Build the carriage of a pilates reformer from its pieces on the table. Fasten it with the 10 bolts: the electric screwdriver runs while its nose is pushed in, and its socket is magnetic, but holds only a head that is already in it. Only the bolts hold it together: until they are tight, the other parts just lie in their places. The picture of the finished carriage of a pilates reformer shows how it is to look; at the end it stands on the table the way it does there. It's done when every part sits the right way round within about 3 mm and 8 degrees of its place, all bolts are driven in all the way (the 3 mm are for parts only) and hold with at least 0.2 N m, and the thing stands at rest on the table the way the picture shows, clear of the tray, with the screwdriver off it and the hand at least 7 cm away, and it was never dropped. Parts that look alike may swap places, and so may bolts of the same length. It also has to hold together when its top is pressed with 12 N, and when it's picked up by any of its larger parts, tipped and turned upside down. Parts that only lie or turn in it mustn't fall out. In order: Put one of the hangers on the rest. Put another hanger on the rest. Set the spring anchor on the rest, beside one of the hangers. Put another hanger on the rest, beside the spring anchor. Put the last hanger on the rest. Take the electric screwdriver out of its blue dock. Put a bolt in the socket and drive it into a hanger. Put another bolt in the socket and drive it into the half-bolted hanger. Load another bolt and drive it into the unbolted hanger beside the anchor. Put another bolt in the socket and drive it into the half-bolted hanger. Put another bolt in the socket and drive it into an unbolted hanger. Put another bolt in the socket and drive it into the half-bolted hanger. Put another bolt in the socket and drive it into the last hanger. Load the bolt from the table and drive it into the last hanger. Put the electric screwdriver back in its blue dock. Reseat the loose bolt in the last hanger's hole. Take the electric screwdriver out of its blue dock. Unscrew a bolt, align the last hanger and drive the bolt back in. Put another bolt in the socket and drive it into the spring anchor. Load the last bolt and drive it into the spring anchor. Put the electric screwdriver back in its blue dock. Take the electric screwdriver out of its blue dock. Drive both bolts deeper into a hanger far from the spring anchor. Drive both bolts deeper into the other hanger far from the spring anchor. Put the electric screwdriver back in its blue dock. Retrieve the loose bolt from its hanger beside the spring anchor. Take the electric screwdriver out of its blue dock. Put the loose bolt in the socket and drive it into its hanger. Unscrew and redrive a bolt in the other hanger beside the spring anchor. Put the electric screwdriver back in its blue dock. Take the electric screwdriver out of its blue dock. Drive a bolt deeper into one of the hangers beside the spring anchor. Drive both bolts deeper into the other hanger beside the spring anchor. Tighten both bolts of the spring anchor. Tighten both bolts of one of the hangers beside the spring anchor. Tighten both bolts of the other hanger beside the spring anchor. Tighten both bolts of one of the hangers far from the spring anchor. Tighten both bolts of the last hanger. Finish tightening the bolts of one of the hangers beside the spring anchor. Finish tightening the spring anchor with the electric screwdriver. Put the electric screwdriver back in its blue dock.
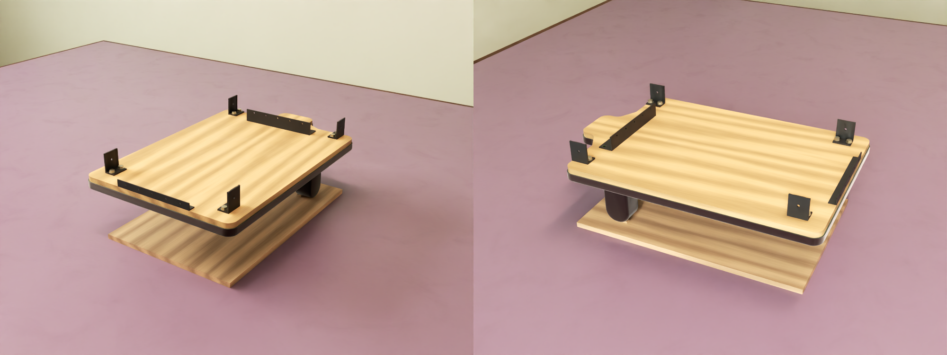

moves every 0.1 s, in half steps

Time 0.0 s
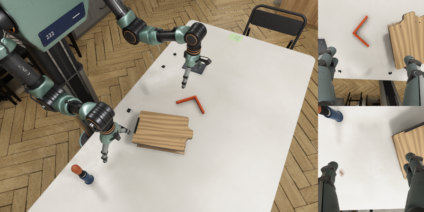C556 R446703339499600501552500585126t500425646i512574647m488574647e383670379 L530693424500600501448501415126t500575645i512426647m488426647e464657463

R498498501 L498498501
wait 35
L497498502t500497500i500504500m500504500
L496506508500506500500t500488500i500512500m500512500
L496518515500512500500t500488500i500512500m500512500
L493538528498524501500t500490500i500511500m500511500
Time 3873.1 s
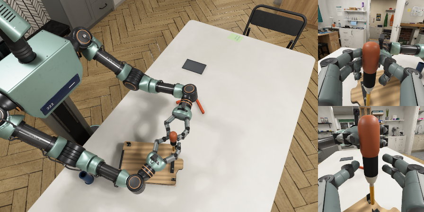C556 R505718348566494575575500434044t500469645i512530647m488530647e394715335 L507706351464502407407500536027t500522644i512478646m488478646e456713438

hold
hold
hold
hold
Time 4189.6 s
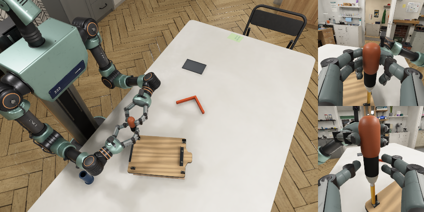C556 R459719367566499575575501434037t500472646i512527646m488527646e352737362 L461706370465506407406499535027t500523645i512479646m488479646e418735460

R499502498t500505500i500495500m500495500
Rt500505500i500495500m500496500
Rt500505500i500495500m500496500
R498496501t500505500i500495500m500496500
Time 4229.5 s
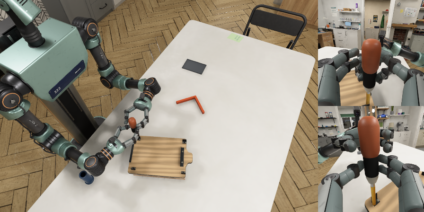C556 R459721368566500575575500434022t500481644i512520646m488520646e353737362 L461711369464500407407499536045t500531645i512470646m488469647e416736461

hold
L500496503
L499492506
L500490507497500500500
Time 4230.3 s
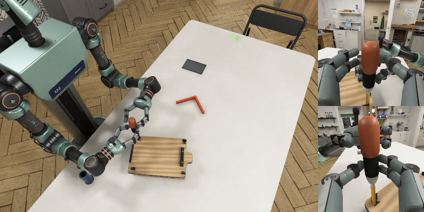C556 R459721368566500575575500434022t500481644i512520646m488520646e353737362 L461709370464499407407500536046t500532646i512469646m488469647e417736462

Lt500499500m500501500
Lt500494500i500504501m500505500
hold
Lt500494500i500505500m500505500
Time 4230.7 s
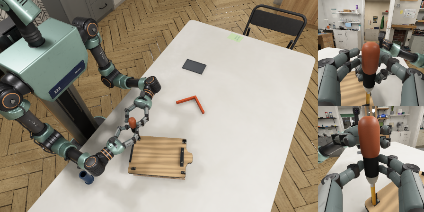C556 R459721368566500575575500434022t500481644i512520646m488520646e353737362 L461709370464499407407500536039t500528646i512472647m488472647e417736462

Lt500494500i500506500m500505500
Lt500494500i500506500m500505500
Lt500494500i500505500m500502500
Lt500492497i500506498m500507498
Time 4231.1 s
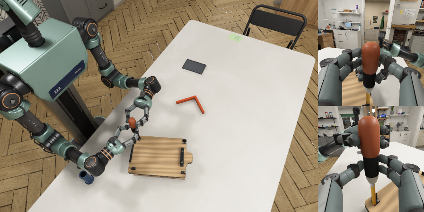C556 R459721367566500575575500434022t500481644i512520646m488520646e353737362 L461709370464499407407500536031t500523646i512475647m488475647e417736462

R498498501 Lt500479491i500516494m500517494
Lt500468483i500525489m500526489
Lt500467482i500527489m500527489
Lt500467482i500527489m500528489
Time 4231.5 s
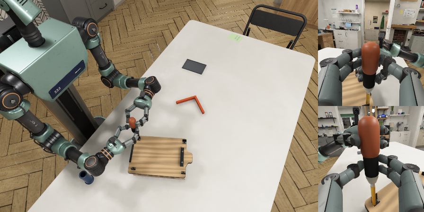C556 R459721368566500575575500434023t500480644i512520646m488520646e353737362 L461709370464499407407500536028t500521645i512477646m488477646e417736462

hold
hold
hold
hold
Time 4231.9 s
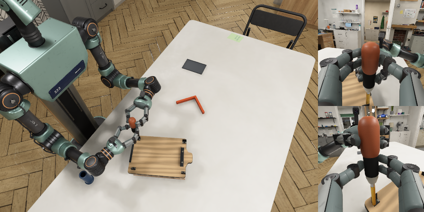C556 R459721368566500575575500434023t500480644i512520646m488520646e353737362 L461709370464499407407500536028t500521645i512477646m488476646e417736462

Rt500529485i500473488m500473488
R497498500500496500500t500515495i500487496m500487496 L497498502500496500500
R497496500500490500500t500499500i500500501m500500501 L495498504500490500500
R497496500500488500500t500498500i500502500m500501500 L495496504500490500500
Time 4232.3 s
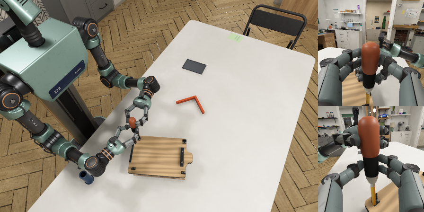C556 R459721368564500577577501436024t500479645i512520647m488521647e354736361 L461709370467499406406499533027t500521645i512477646m488476646e415736463

Rt500498500i500503500m500503500 Lt500468483i500528489
R498496501t500498499i500504499m500504499 L498496501498498501500
R498496501t500492500i500508500m500508500
R498496501i500507500m500507500 L498494501
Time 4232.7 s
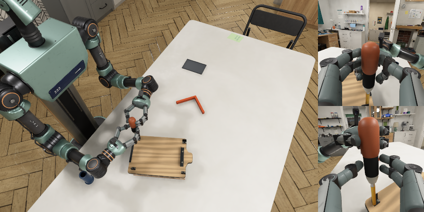C556 R459721367561500579579501439033t500475645i512525647m488525646e356736360 L461709370470498405405499530027t500521645i512476646m488476646e413737463

R498496501
R498496501m500502500 L498492501
R498494501 L500490503499500498500
R498494501
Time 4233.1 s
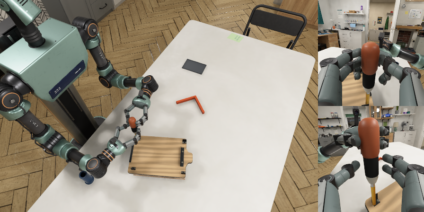C556 R459720367561500579579501439043t500470645i512530647m488530647e356736360 L461709370470498405405499530027t500521645i512476646m488476646e413737463

R498494501 L497490502
R497494502499502498500 L498488501500502500500
R497492502499506498500 L498490501500506500500
R497492502500508500500 L500492500500508500500
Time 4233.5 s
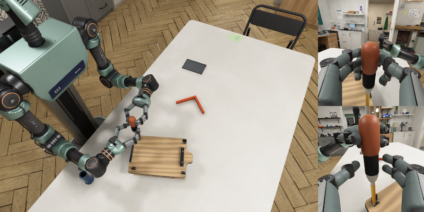C556 R459719367563500578578500437043t500470645i512530647m488530647e355736360 L461707370468498405405500532027t500521645i512476647m488476646e415736463

R497492502500508500500 L500494500500508500500
R498494501500506500500 L500494500500506500500
R498496501
hold
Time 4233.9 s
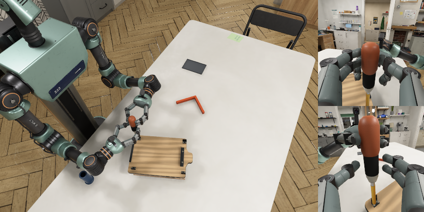C556 R459719367566500575575500434043t500470645i512530647m488530647e354737362 L461706370464498407407499536027t500521645i512476647m488476646e417736462

hold
hold
hold
hold
Li500528488
Lt500469484
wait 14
R497498502
R498498501497502500500
R506500501496502501500 L506498501
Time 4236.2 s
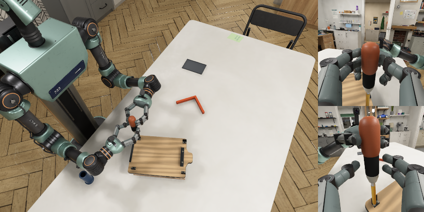C556 R459719367566501575575500434043t500470645i512530647m488530647e353737362 L461706370464498407407499536027t500521645i512476646m488476646e417736462

R514500499t500504501i500495500m500495500 L513498498
R519500499498500501500 L518498497
R516500498t500504500i500495500m500495500 L516498498
Rt500505500i500495500m500495500
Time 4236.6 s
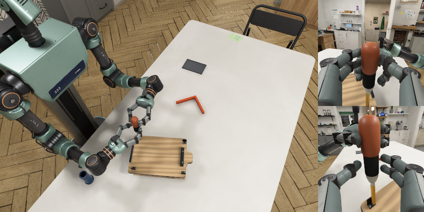C556 R463719367566502575575499434035t500473646i512525647m488525647e357736362 L464707370464498407407499536027t500521645i512476646m488476646e421735462

Rt500506500i500495500m500495500 L500498500i500529488
Ri500495500m500495500
Rt500505500i500498500m500495500 L498496501
Rt500502499i500498499m500498499
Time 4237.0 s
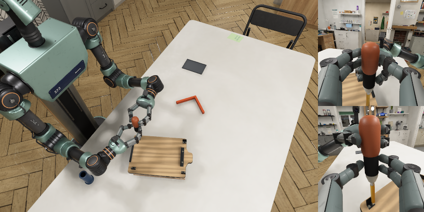C556 R463719367566502575575499434027t500478646i512522647m488522647e357736362 L465707370464498407407499536027t500521645i512476647m488476646e421735462

Rt500515494i500488496m500488496
Rt500527487i500478491m500479491
Rt500533482i500472488m500473488
hold
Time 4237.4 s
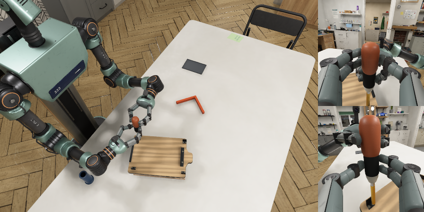C556 R463719367566502575575499434023t500481645i512521646m488521646e357736362 L465707370464498407407499536027t500521645i512476646m488476646e421735462

Rt500531483
Rm500473489 L498498501
hold
hold
hold
hold
hold
hold
Lm500528488
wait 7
Lt500469485
hold
hold
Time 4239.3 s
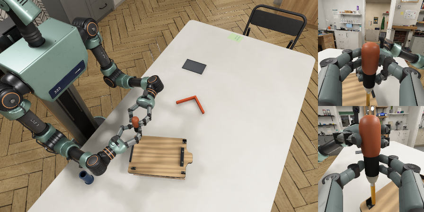C556 R463719367566502575575499434023t500481644i512521646m488521646e357736362 L465707369464498407407499536028t500521645i512477646m488477646e421735462

hold
hold
Rt500530484
hold
hold
hold
hold
hold
hold
Rm500473488
hold
hold
hold
Li500529487
hold
hold
hold
Li500528488m500528489
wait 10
R500498503 L498498504
R499498506 L499498506
R499500508 L500498507
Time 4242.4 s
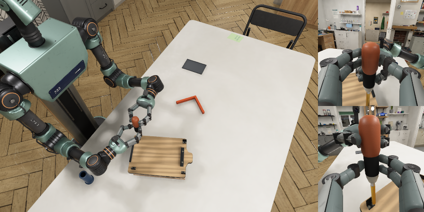C556 R463719367566502575575499434023t500481644i512521646m488521646e357736362 L465707370464498407407499536028t500521645i512477646m488477646e421735462

L499500506
hold
R497500500 L498500501
R497502500 L498502501
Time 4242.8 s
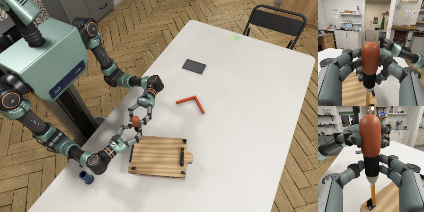C556 R463720368566502575575499434023t500481644i512521646m488521646e357736363 L465707370464498407407499536028t500521645i512477646m488477646e421735463

R498502501 L497504502
R498502501 L497504502
R498502501
R497502500 L498502501
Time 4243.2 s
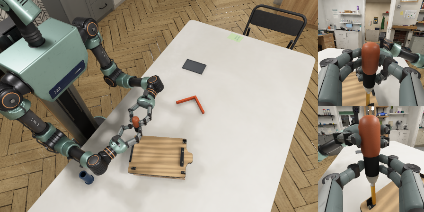C556 R463721368566502575575499434023t500481644i512521646m488521646e357736363 L465708370464498407407499536028t500521645i512477646m488477646e421735463

R497502500 L498502501
R497504500 L497504502
R498506501 L497506502
R498510501 L498510501
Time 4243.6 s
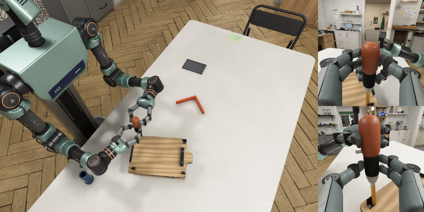C556 R463721368566502575575499434023t500481644i512521646m488521646e357736363 L465709371464498407407500536028t500521645i512477646m488477646e420735463

R498512501 L500510500
L500508500
hold
R500500500 L498500501
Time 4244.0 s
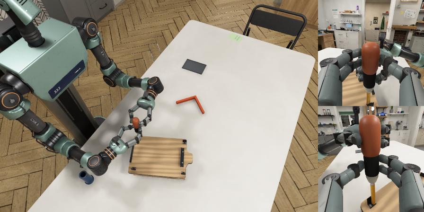C556 R463723368566502575575499434023t500481644i512521646m488521646e357736363 L465710370464498407407499536027t500521645i512477646m488477646e420735463

R500494500 L498496501
R500492500 L497492500
Ri500473488
R498494501 L498494501
